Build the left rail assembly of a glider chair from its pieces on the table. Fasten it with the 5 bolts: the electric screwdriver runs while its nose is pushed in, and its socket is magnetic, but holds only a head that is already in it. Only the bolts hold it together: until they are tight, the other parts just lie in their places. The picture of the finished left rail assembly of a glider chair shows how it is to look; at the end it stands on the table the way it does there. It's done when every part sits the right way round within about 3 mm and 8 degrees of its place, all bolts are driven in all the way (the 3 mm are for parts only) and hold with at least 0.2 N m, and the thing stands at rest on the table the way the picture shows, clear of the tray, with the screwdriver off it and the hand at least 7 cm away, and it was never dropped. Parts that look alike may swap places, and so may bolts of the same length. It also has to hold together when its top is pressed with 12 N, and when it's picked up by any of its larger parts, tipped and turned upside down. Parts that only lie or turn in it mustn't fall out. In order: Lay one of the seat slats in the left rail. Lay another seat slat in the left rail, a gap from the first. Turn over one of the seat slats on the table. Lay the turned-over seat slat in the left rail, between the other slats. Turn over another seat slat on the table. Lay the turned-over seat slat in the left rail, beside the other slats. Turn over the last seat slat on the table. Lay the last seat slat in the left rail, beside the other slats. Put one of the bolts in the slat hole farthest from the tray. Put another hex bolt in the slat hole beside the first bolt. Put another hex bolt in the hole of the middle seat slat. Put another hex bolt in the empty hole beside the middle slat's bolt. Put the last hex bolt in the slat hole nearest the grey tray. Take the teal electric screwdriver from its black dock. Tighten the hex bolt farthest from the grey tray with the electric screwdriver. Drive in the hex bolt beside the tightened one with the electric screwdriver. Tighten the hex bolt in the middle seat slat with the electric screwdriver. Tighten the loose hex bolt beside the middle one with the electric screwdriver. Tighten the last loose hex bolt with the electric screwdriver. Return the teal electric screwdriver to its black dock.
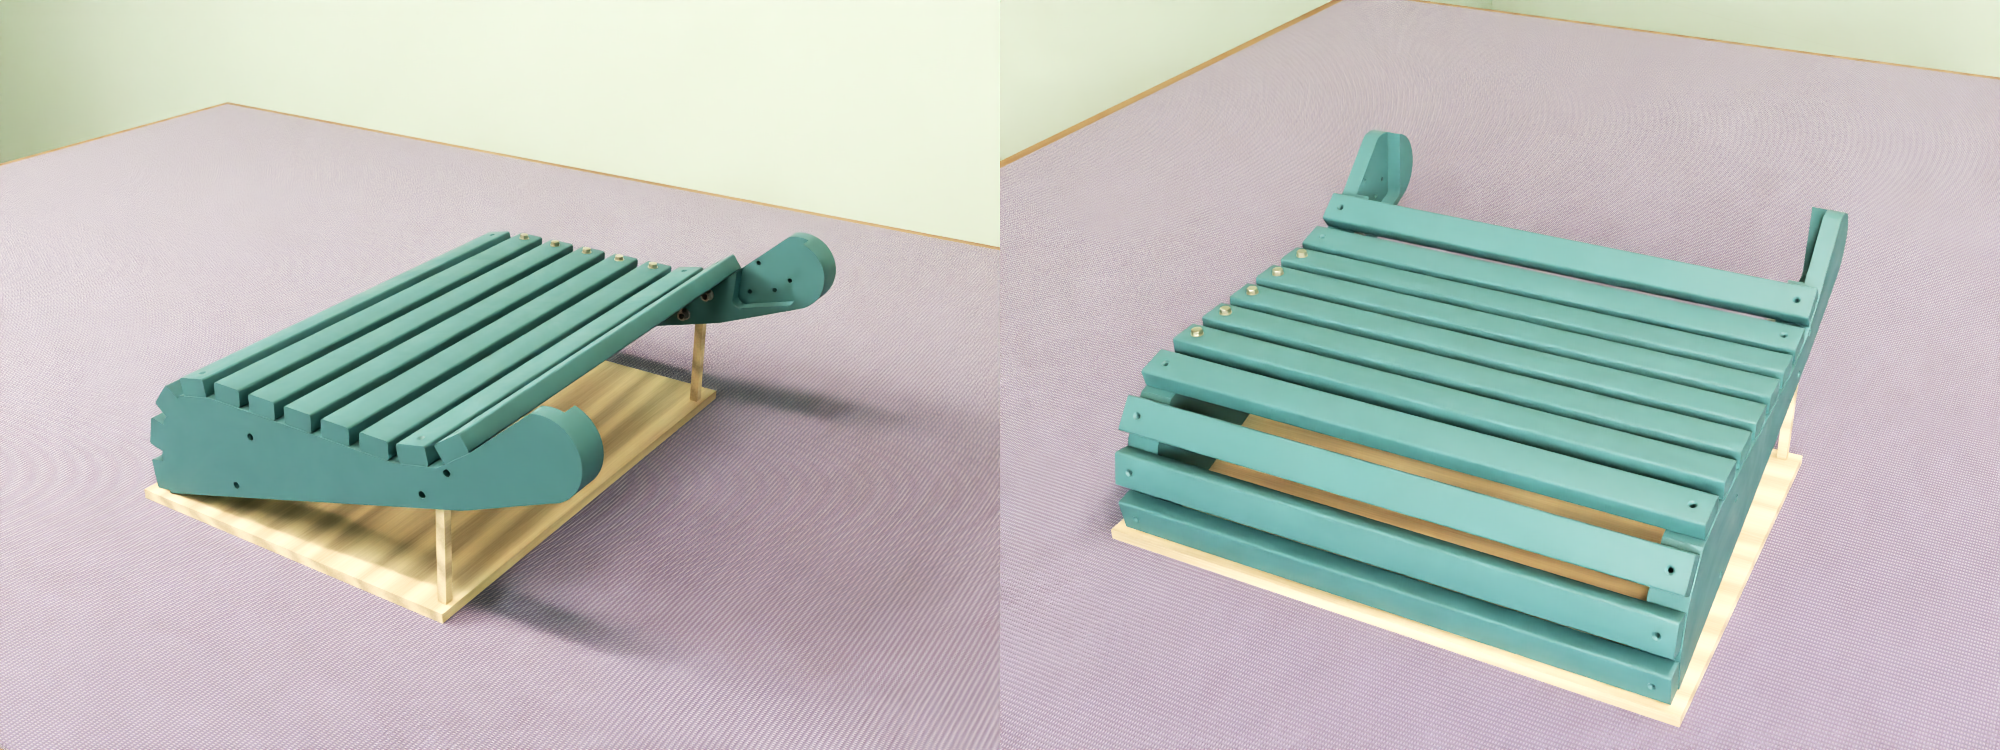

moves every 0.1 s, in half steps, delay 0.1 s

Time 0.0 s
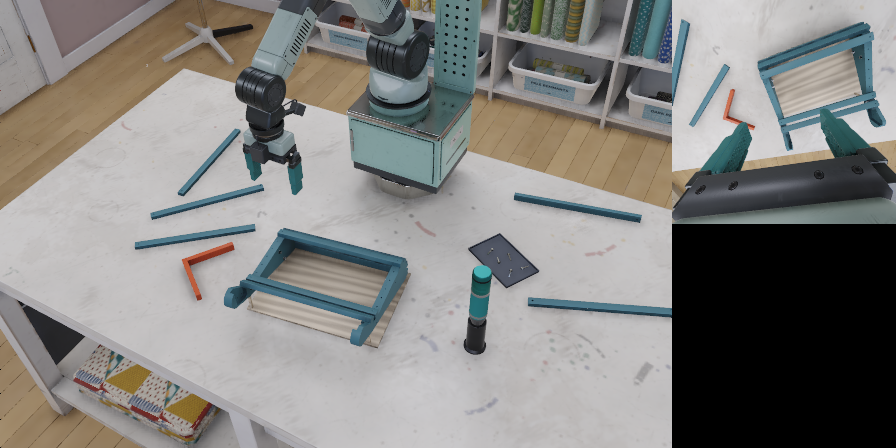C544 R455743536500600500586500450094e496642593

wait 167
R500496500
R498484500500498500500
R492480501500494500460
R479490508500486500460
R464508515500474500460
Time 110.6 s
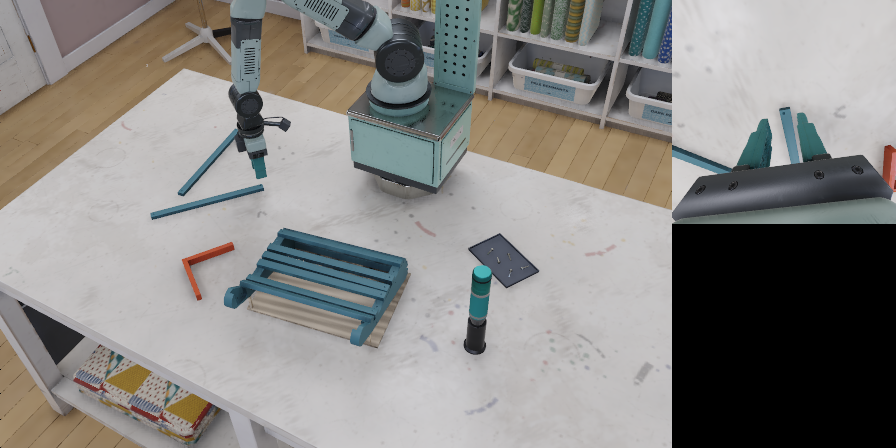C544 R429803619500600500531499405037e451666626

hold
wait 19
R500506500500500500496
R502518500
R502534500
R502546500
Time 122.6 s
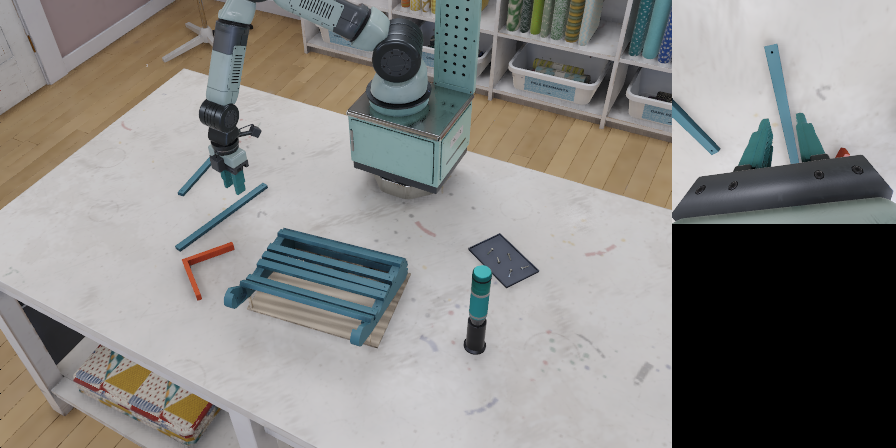C544 R417801605500600500575500434034e447672637

R513514514
R505510503
hold
hold
R500500500
hold
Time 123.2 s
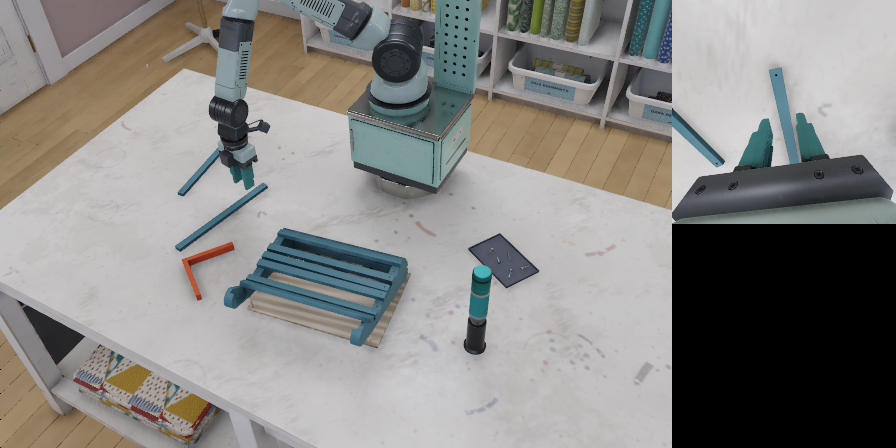C544 R420803608500600500575500434034e447672636

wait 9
R500504500
R500514500
R498526500
R498540500
R500544500
R500536498
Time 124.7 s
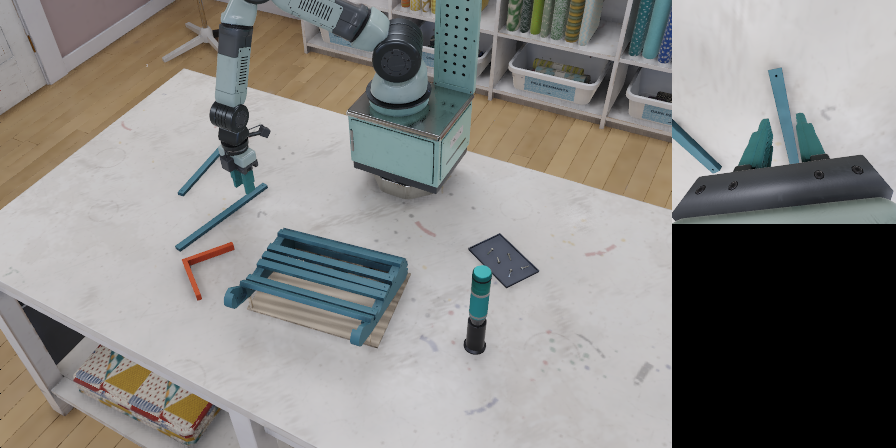C544 R420809608500600500575500434034e443678634

R500524500
R500518500
R500512500
R500508500
R498506500500500500466
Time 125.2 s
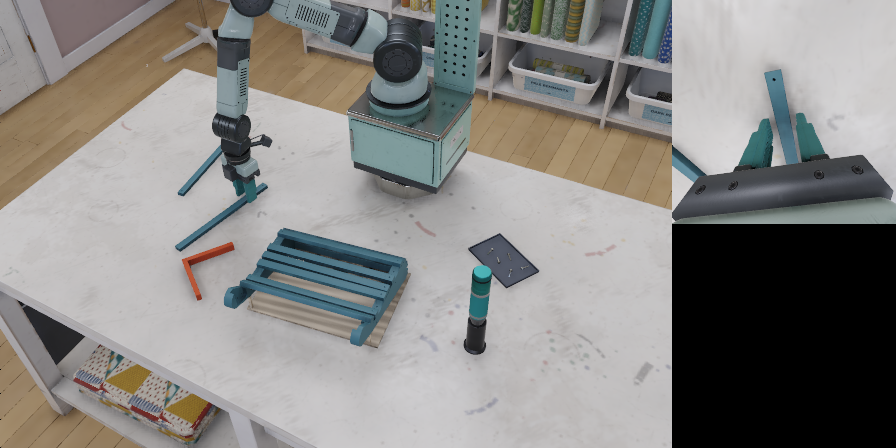C544 R420815608500600500575500434034e442681631

hold
hold
hold
hold
hold
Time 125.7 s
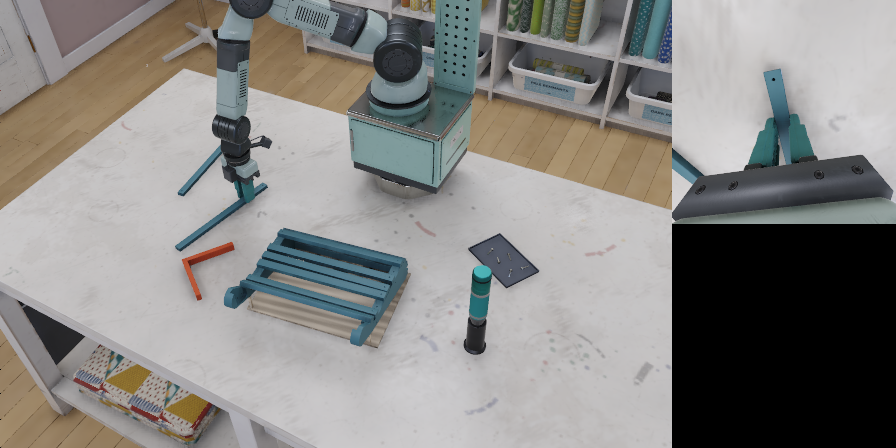C544 R420816608500600500575500434019e441682631

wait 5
Re506488454
hold
hold
R500500502
hold
R500500500
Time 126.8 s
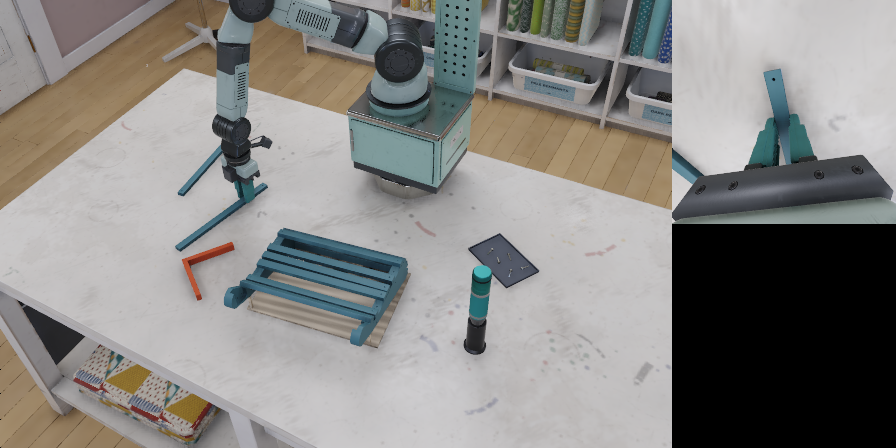C544 R420816608500600500575500434019e442680626

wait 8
R500498500
R500488500
R502474498
R514456485500506500500
R525444471500512500500
R544440451500518500500
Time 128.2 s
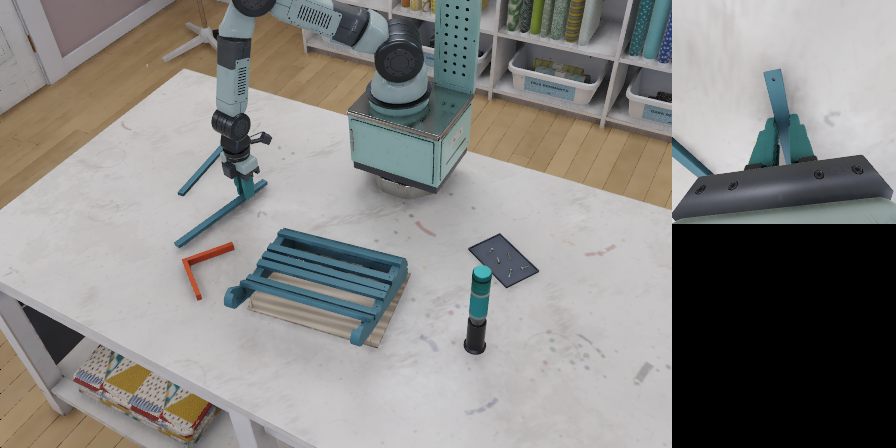C544 R421811607500600500574500432019e444676626

R560446440500524500500
R567450433500530500500
R569452429500530498500
R567458431500530498500
R569460431500530498500
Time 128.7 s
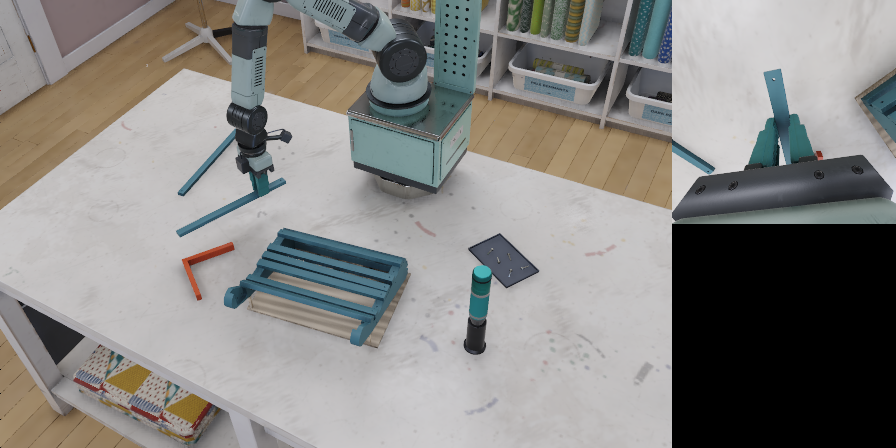C544 R437795590501600500555500416019e460659609

R569464429500530498500e553468454
R572468424500532498500
R574474424500532500500
R573476422500532500500
R572478424500532498500
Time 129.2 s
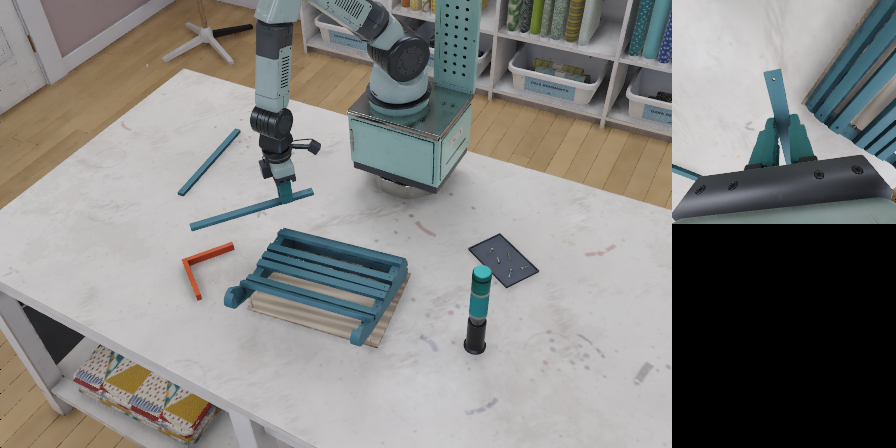C544 R456787571501600500529500404019e475652595

R572480424500532498500
R570484425500532498500e550494459
R571490422500532500500
R575494422500532500500
R579498421498532500500
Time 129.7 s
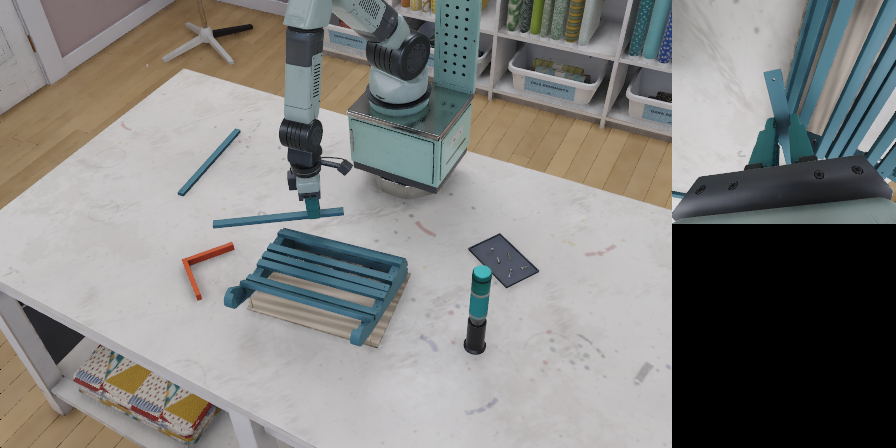C544 R472783553503600500502500400019e486651585

R577504421498534498500
R576510423500534498500
R572512426500532498500
R569512429498528500500e547522455
R551518446498522500500
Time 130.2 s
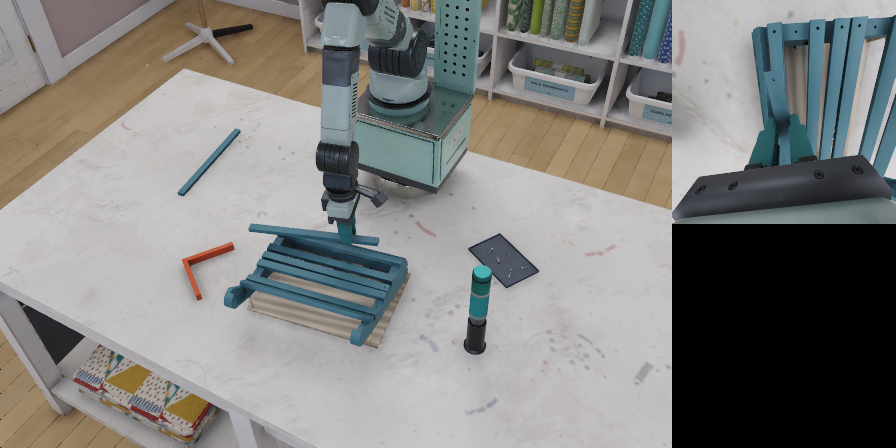C544 R494785531504600499470500405019e503656570

R534524463500516500500
R518528478
R506526491
R502518498
hold
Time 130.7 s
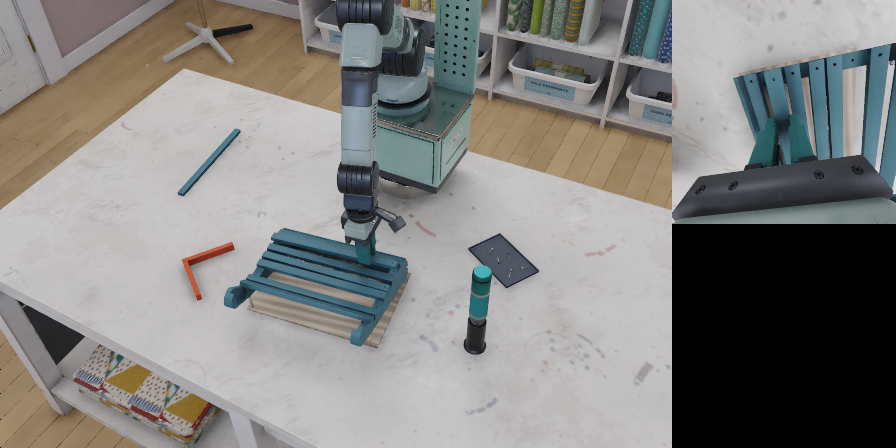C544 R501791524504600498461500408019e506660564

hold
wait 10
R500500500500502500500
hold
hold
hold
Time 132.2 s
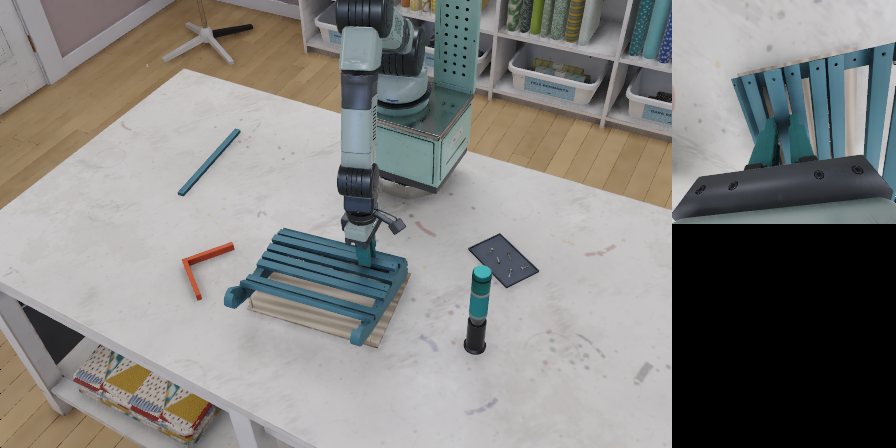C544 R501792524504600498460500408019e506661563

hold
hold
R500500500
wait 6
R500500500
R500504500
R500506500
R500506500
R500506500
R500506500
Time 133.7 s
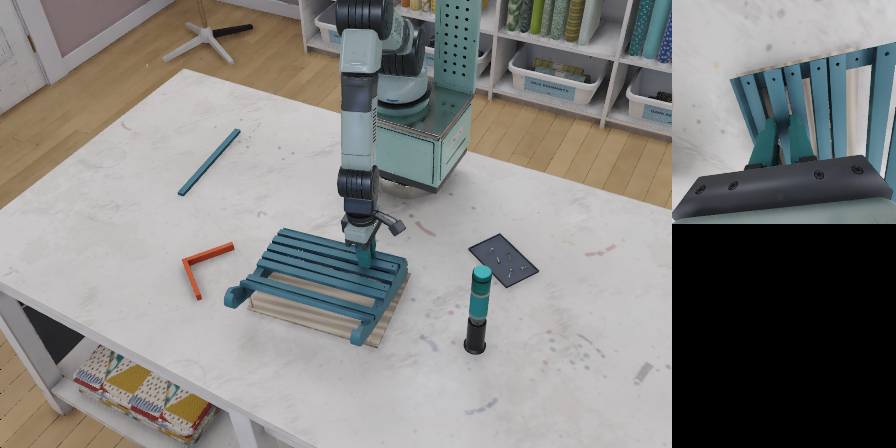C544 R501793524503600498460500408019e506662563

R500506500
hold
hold
R500502500
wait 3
Re510500498
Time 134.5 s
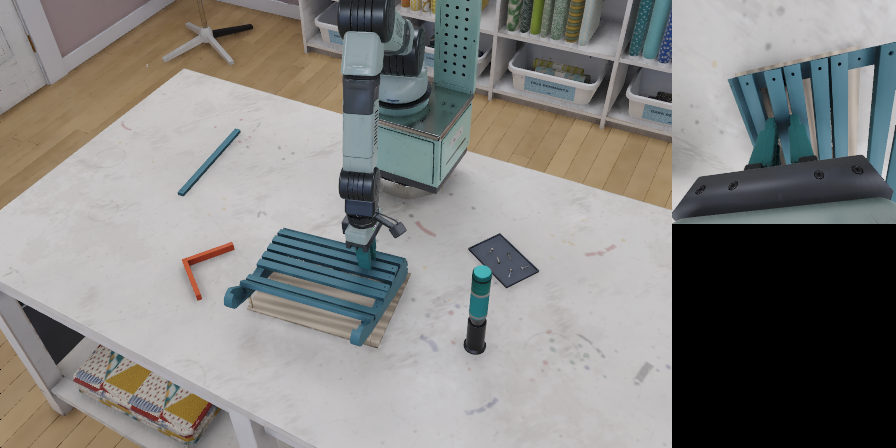C544 R500794524503600499460500408019e506662562

hold
hold
R500502500500500498514
R500502500500500498505
R500494500
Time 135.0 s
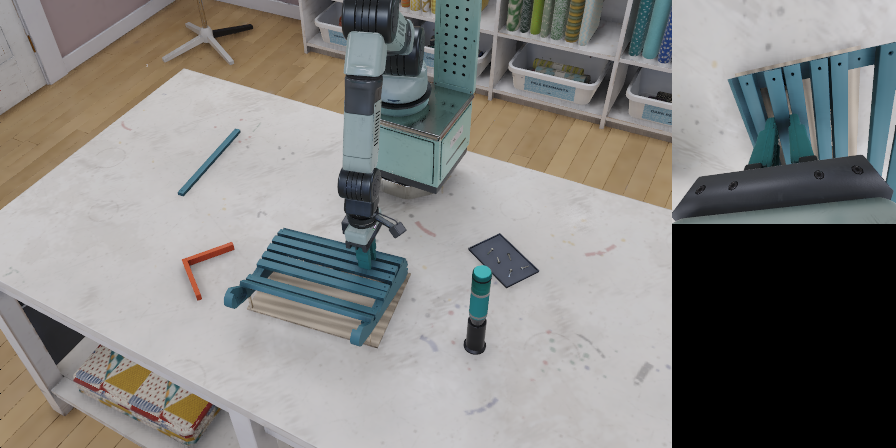C544 R500794524503600499460500408019e508663561

R500482500
R500474500500500500500
R500470500
R502478500
R502488500
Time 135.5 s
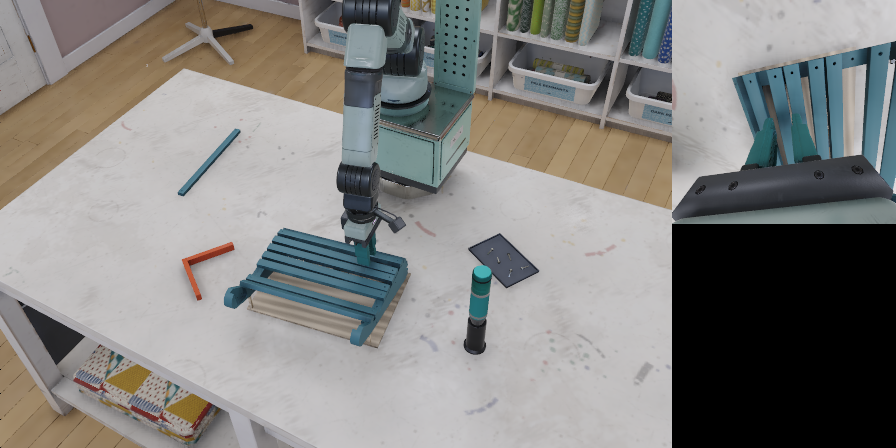C544 R500789524503600498460500408024e509660564

hold
hold
hold
Re510500498
hold
hold
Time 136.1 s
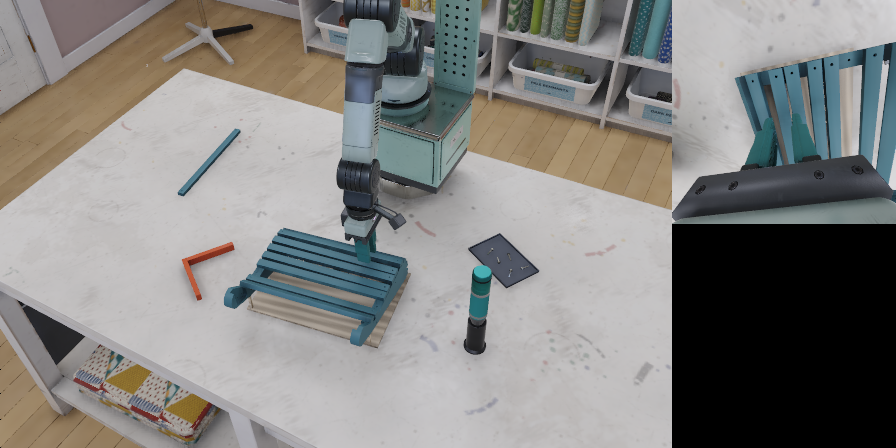C544 R501788524503600499460500408024e511659564

hold
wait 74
R498490500
R496478503500498500513
R482476513500494500500
R463486529500486500500
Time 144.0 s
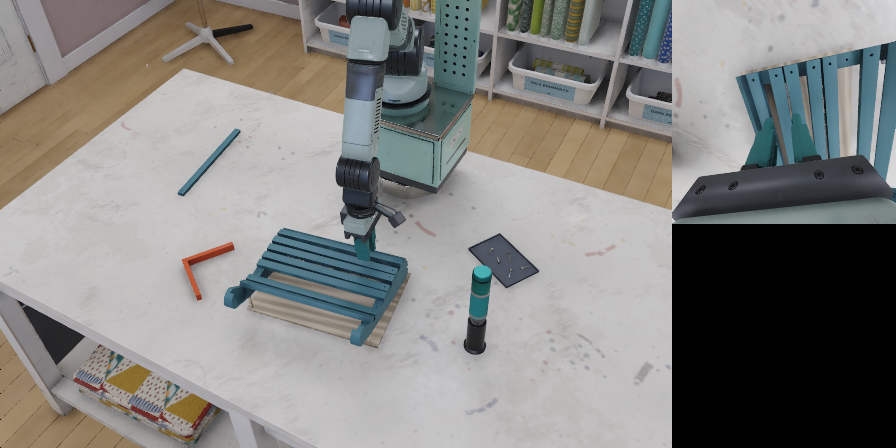C544 R500785524503600498461500408032e510656567

R437498546500478500500
R420506555500472500500
R410512563500470500500
R412514564500470500500
R408514567500468502500
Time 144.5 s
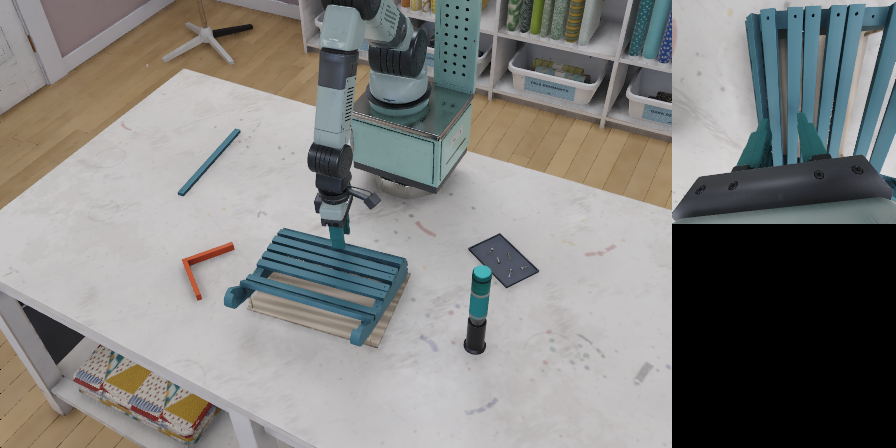C544 R484785535503600499479500402037e498655572

R412514563500468502500
R408512565500468502500
R412512564500468500500
R410512567500468500500
R410512565500468502500
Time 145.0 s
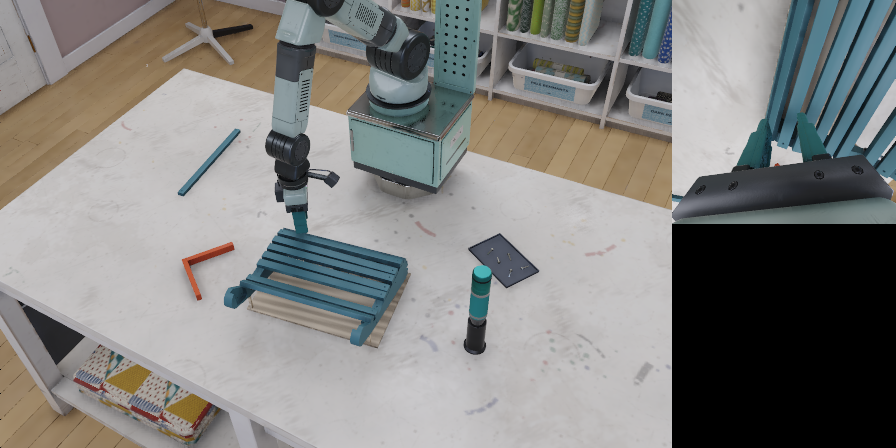C544 R458789554503600500511499401037e476657585

R408512567500468502500
R410512565500468500500
R408512565500468500500
R410512565500468502500e443524565
R408512567500468502500
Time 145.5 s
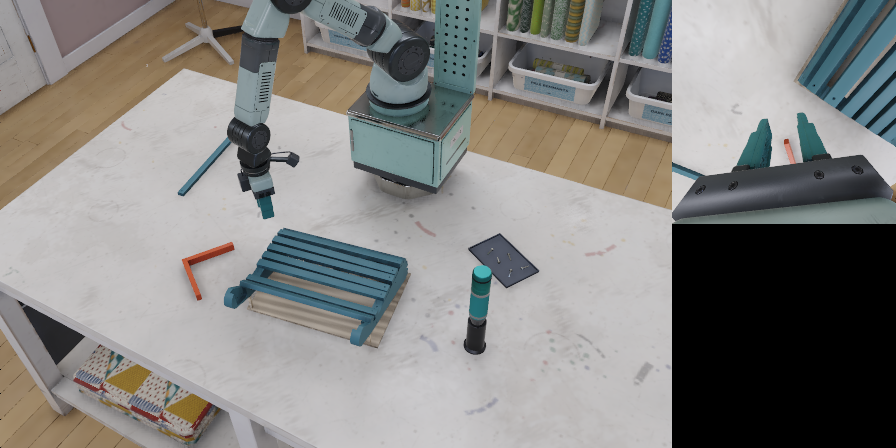C544 R435792571502600500540499408037e460662600

R410512565500468502500
R410512563500468500500
R408514565500468500500
R408512565498468502500
R410512565498470502500
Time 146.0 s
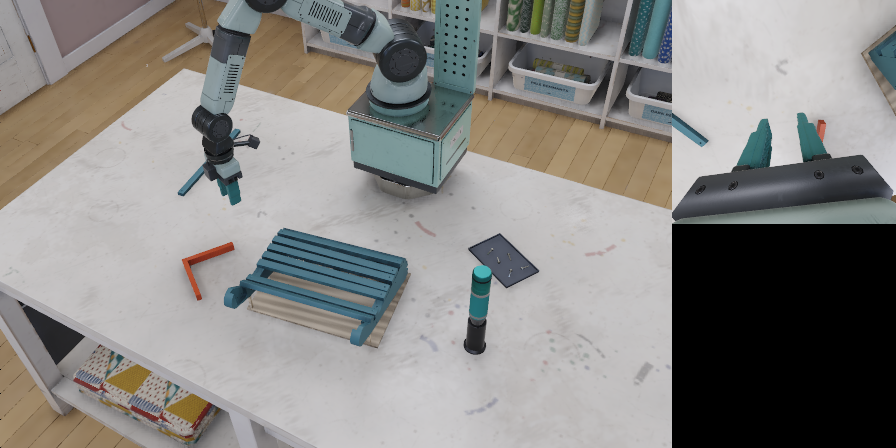C544 R413795587502600501562500422037e450669614

R406512568500470502500
R410514565500468500500
R410514565500468500500
R408514567500468500500
R415512560500470502500
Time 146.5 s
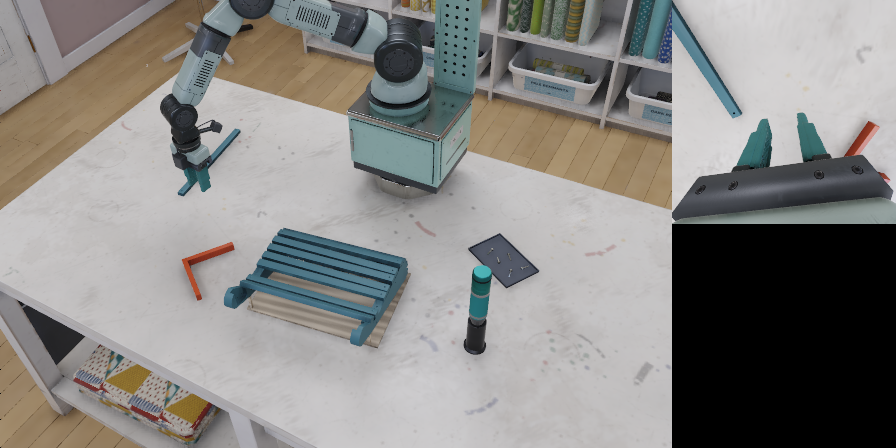C544 R390798604501600500582499442037e441682629

R428512551498474502500
R449514535498482502500
R473520521500492502500
R489516506
R498508500500498500500
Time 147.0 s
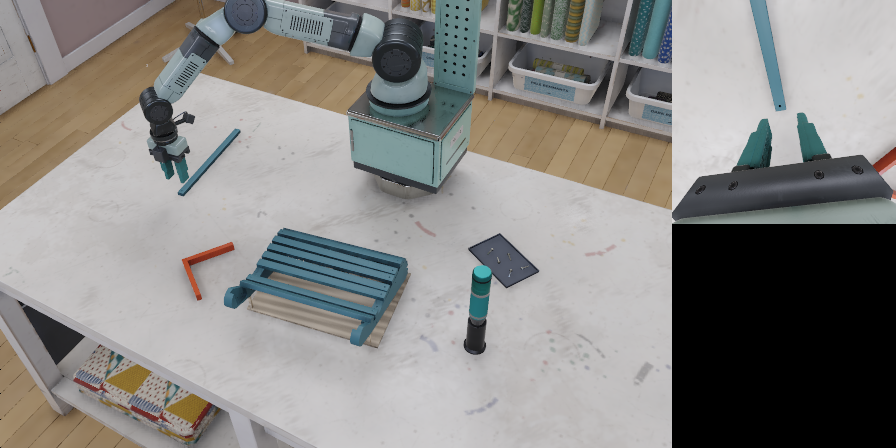C544 R374803616500600500591500459037e436696637

hold
R500500500
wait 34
R500500500500500500496
R500508500
R500520500
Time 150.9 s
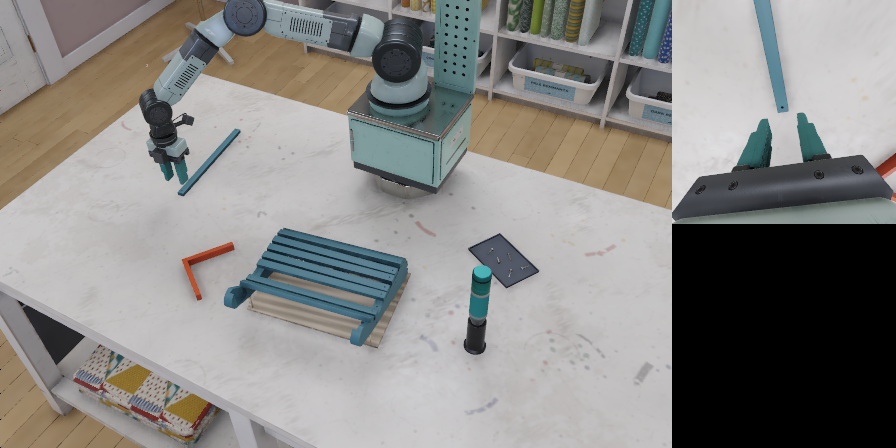C544 R373803616500600500592500460033e436697637

R500536500500502500500
R498546500
R498544500
R498532500
R500520500
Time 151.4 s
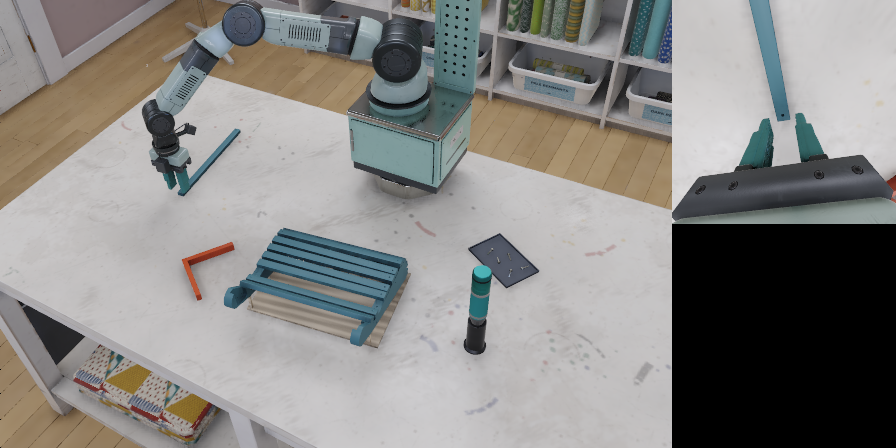C544 R373813616500600500591500459033e434704636

R500514500
R500510500
R500508500
R500506500
R500506500500500500484
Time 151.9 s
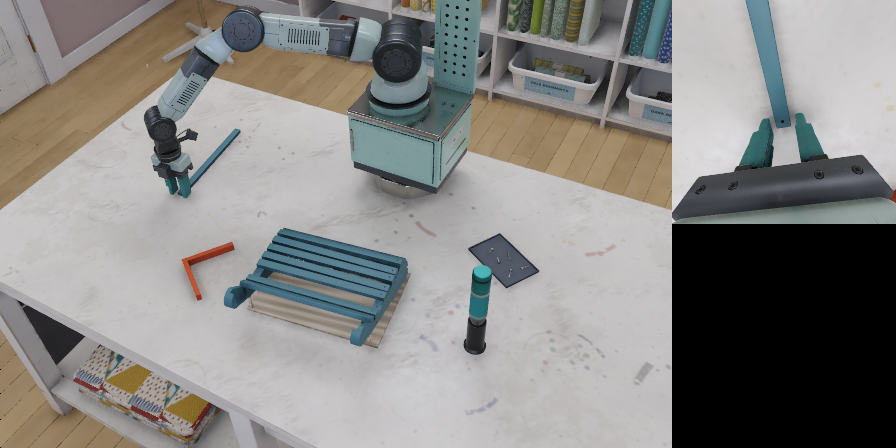C544 R373816616500600500591500459033e433706635

hold
hold
R500500500
hold
hold
hold
hold
R500500500500500500497
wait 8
Re500492476
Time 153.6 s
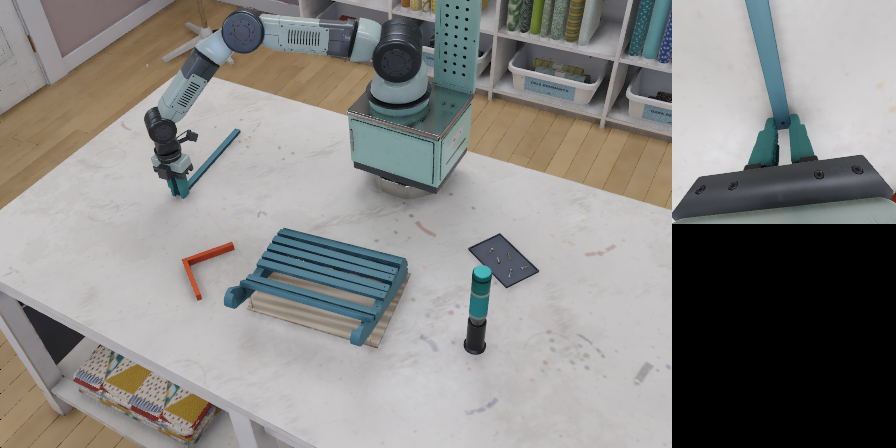C544 R373817616500600500591500459019e433706635

R500496500
R500482500502500500500
R500462502504500499500
R498432500509500496500
R498410500517500493500
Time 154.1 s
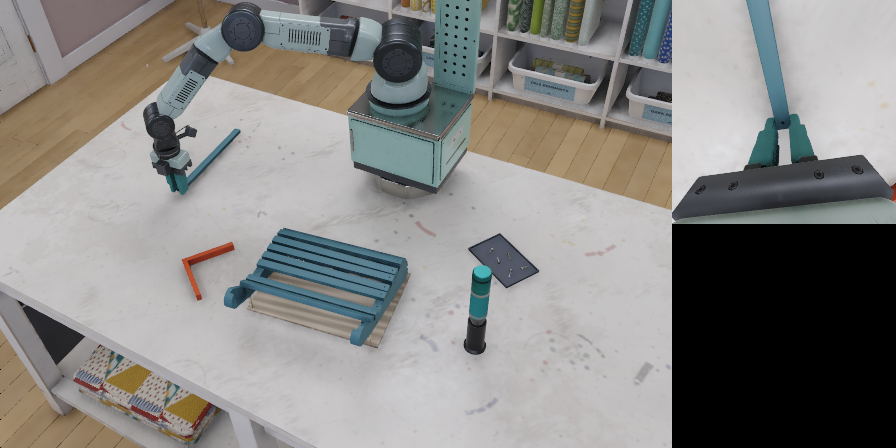C544 R373809616501600503591500459019e435700631

R500394500521500490500
R500390502521500490500
R500386502519500491500
R502386502519500491500
R502386502519500491500
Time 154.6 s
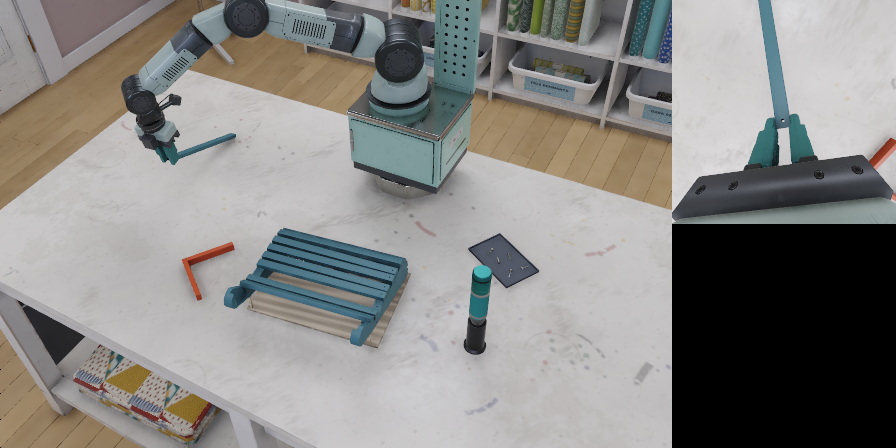C544 R373783616508598518591500459019e438689625

R502388498519500491500
R500384500519500493507
R500386500519500493500
R500388500519500493500
R502398502515502493500
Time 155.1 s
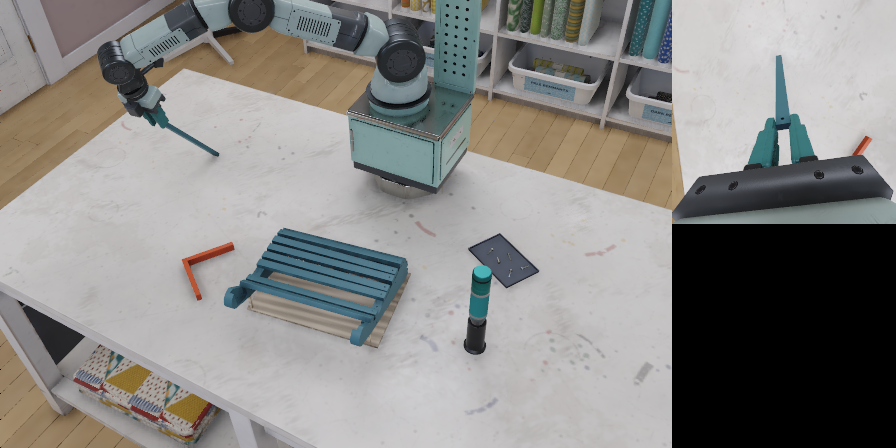C544 R373754616514593533591500459019e442682618

R506418499502506498500
R510446498485512507500
R516472497467518518500e539420560
R524492496454524527500
R527498493449528532500
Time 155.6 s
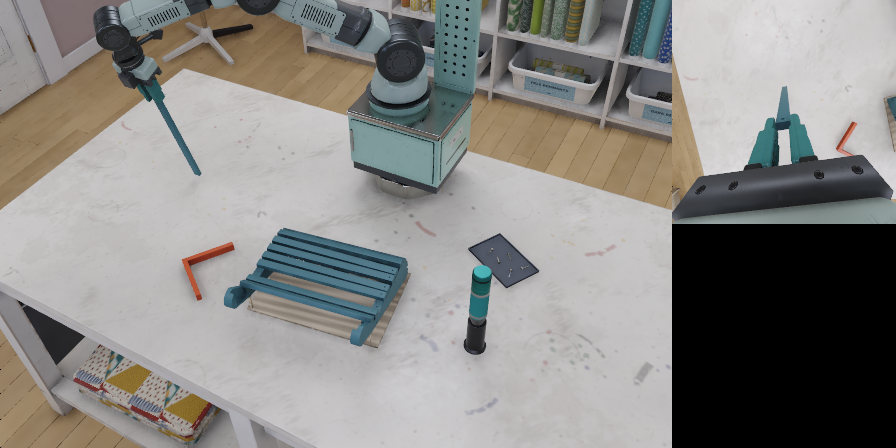C544 R377738616509598516585501448019e450668625

R525498491449528535490
R525498491450528537500
R525498493450526539500
R525500493453526543500
R528500497459526542500
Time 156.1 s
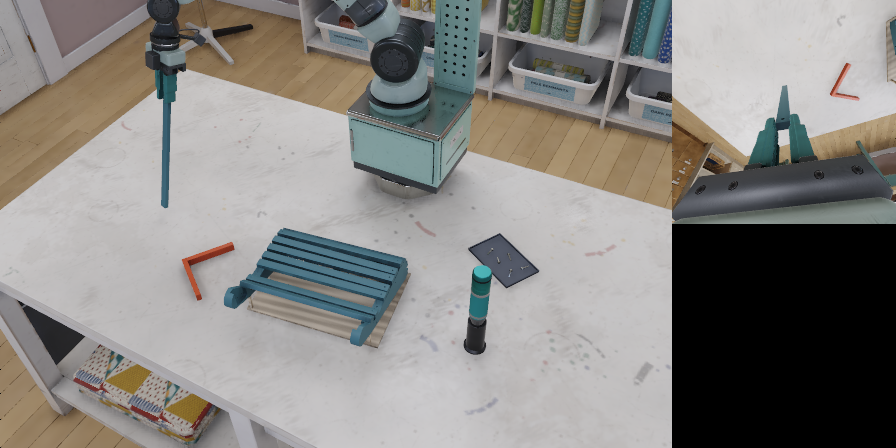C544 R383738613478595477571500430019e467651639

R534504506466524539500
R542512519473520531500
R560524538483512519500
R577532553
R584540560502500498500
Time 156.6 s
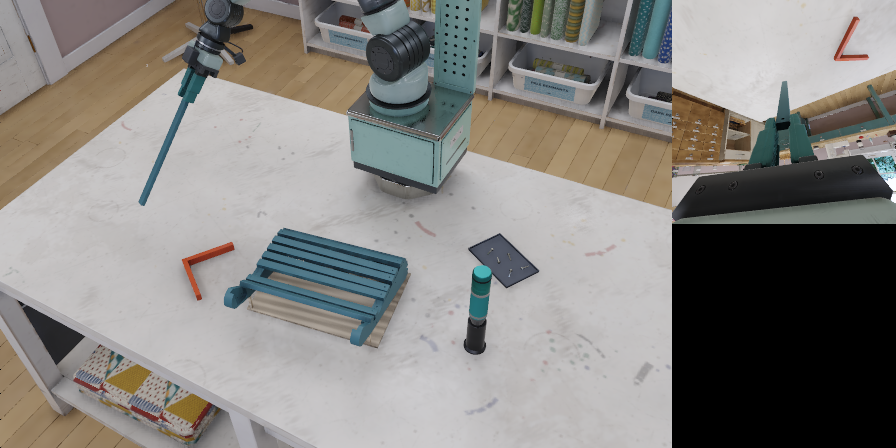C544 R397742620449577463558500419019e487645662

R586544560506500491500
R584548560513500483500
R586554562516500477500
R584562562519500472500
R582568559519500472500
